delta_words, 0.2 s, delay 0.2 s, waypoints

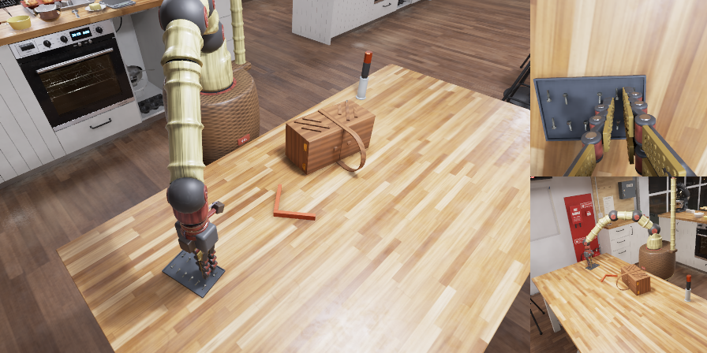R -179 792 519, 0 100 0, 84 1 -54, 11. Base. Camera 1587, -2 67 74, 100 2 0

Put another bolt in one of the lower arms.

R left 1 down 7 near 1 ccw 3 close 1 B500499500
